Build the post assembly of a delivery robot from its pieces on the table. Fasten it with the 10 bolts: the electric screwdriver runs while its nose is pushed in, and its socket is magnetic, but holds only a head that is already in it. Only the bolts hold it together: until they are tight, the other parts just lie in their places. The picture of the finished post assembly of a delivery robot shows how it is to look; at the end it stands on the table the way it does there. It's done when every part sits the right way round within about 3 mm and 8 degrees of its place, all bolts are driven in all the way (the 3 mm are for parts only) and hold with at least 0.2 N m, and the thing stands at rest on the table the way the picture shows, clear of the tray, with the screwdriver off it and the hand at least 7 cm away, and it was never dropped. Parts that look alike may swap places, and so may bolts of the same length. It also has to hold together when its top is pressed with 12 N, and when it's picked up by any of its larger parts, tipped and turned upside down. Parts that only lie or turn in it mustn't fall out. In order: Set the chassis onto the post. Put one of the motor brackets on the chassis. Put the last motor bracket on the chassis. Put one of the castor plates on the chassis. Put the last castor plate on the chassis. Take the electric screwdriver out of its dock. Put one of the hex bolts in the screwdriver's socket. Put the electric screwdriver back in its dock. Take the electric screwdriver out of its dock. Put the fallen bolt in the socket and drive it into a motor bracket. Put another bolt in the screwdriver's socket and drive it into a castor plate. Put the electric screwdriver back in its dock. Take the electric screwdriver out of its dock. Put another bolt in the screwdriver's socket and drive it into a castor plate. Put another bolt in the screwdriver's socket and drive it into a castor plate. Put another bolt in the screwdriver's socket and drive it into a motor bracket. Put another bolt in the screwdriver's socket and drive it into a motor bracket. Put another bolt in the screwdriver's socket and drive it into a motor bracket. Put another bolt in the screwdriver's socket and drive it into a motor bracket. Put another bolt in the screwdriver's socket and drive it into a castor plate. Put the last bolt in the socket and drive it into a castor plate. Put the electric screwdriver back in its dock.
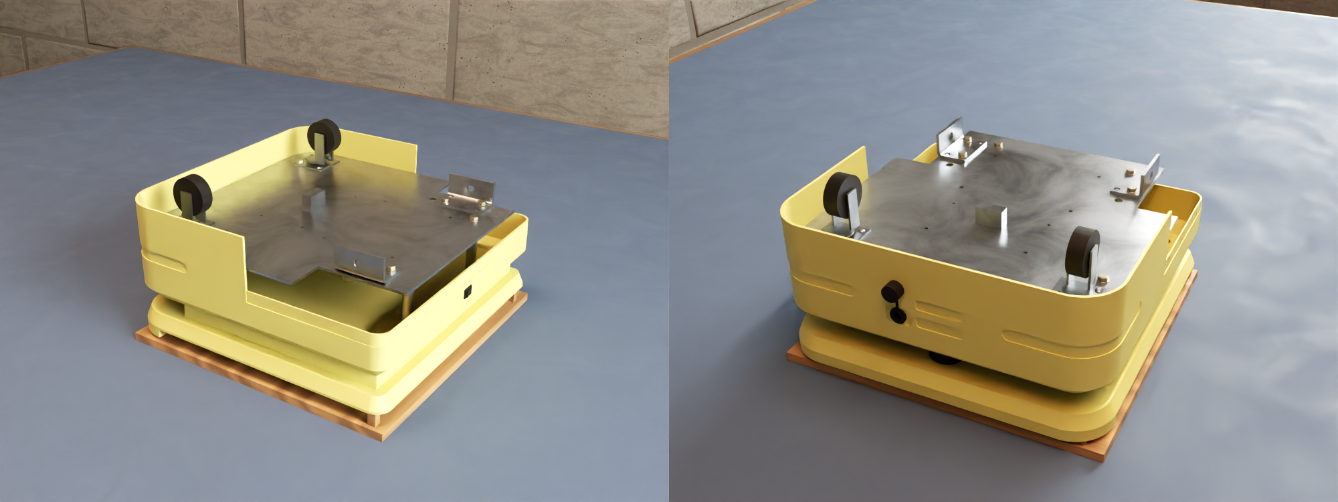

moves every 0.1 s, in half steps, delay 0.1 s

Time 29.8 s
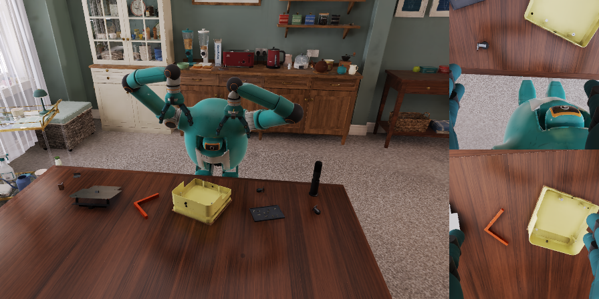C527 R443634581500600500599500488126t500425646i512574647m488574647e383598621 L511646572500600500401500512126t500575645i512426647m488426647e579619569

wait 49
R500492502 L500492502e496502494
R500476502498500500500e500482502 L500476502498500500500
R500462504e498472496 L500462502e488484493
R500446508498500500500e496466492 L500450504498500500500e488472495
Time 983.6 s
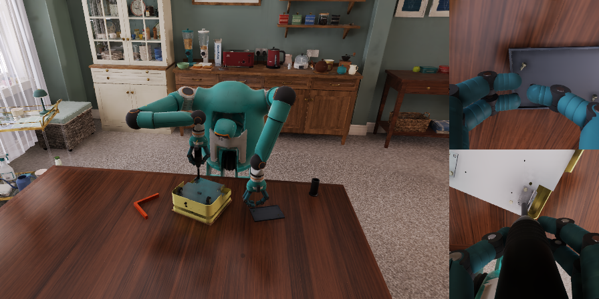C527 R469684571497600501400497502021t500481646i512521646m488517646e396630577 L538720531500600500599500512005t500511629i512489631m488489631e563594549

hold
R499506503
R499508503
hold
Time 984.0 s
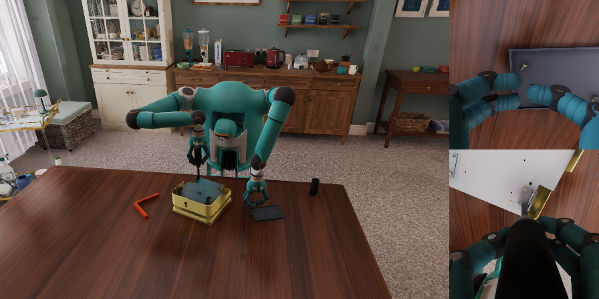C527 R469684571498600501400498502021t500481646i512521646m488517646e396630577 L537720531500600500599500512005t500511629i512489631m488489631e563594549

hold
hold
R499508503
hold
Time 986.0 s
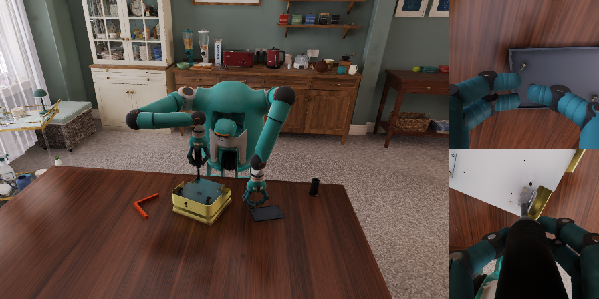C527 R469685571498600501400498502021t500481646i512521646m488517646e396631577 L537720531500600500599500512005t500511629i512489631m488489631e563594549

hold
R498508501
hold
R499510503
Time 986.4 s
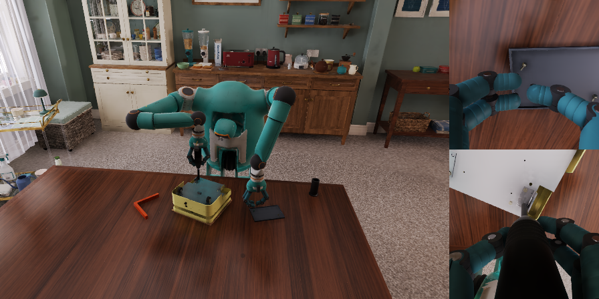C527 R469685571498600501400498501021t500481646i512521646m488517646e396631577 L537720531500600500599500512005t500511629i512489631m488489631e563594549

hold
R499508503
hold
hold
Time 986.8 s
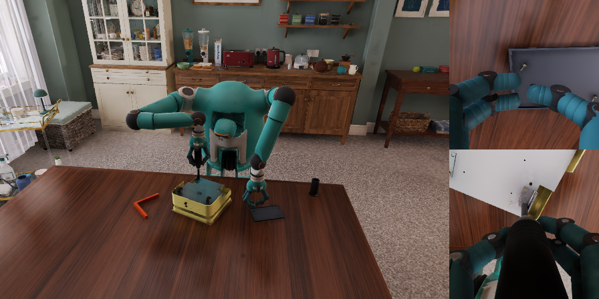C527 R469685571498600501400498502021t500481646i512522646m488517646e396631577 L537720531500600500599500512005t500511629i512489631m488489631e563594549

hold
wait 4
Re505564509
hold
hold
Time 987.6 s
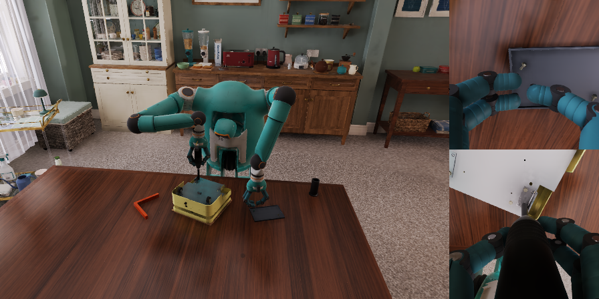C527 R469685571498600501400498502021t500481645i512522646m488517646e397636577 L538720531500600500599500512005t500511629i512489631m488489631e563594549

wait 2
R498504501
R499500503
R499496503500500500500e496486497
R499490503e496474497
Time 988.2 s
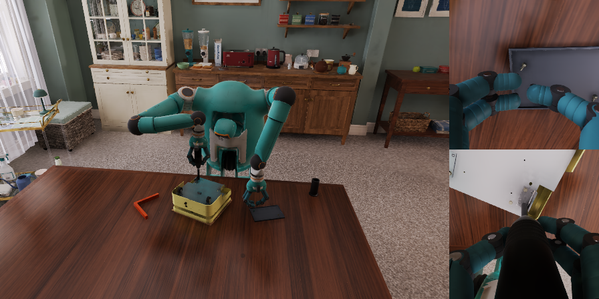C527 R469685571498600501400498502021t500481646i512522646m488517646e397638578 L537720531500600500599500512005t500511629i512489631m488489631e563594549

R501486502e496472497
R503472501
R502458499
R501454497
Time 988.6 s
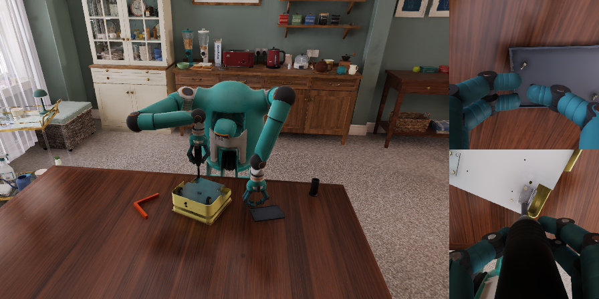C527 R469680571498600501400498502021t500481646i512522646m488517646e397631576 L537720530500600500599500512005t500511629i512489631m488489631e563594549

R499462498
R498478501
R501490502
hold
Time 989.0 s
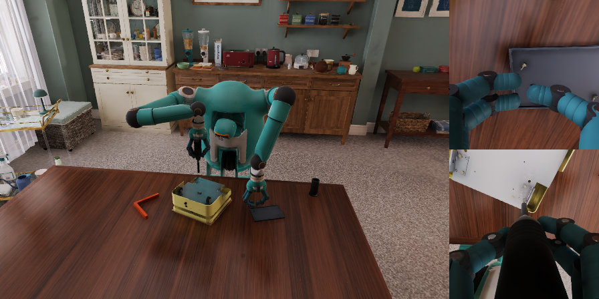C527 R469674571498600501400498502021t500481646i512522646m488517646e397628576 L537720530500600500599500512005t500511629i512489631m488489631e563594549

R500498500
hold
hold
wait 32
L496498502
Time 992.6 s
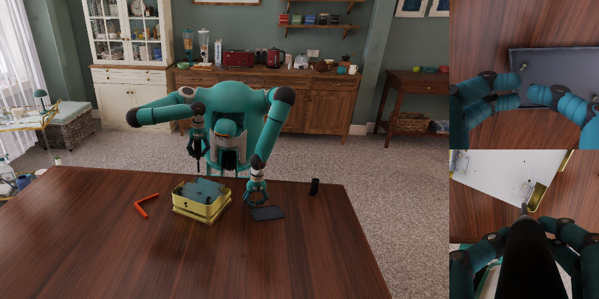C527 R469673571498600501400498502021t500481646i512522646m488517646e397628576 L537720530500600500599500512005t500511629i512489631m488489631e563594549

L486490503501502506500
L471478506500504513500
L454462510502504521500
L436448515504504529500
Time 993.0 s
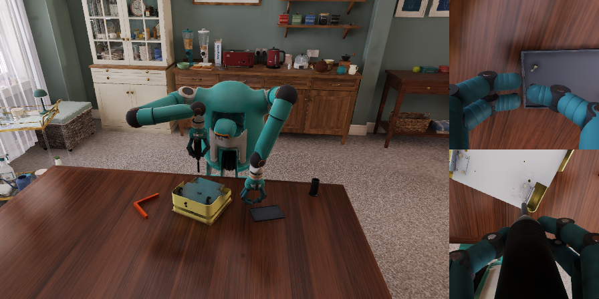C527 R469673571498600501400498502021t500481646i512522646m488517646e397628576 L533716531493600500599507510005t500511629i512489631m488489631e565592550

L429446514503506532500
L426448509501506533500
L423448503499504537500
L423450495493500539500
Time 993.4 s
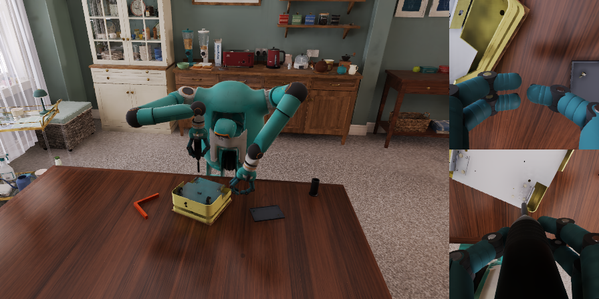C527 R469673571498600501400498502021t500481646i512522646m488517646e397628576 L516704534469595502595531506005t500511629i512489631m488489631e575590551

L424456483489498539500
L423462472484494540500
L430476455476488537500
L444488439469482532500e437490496
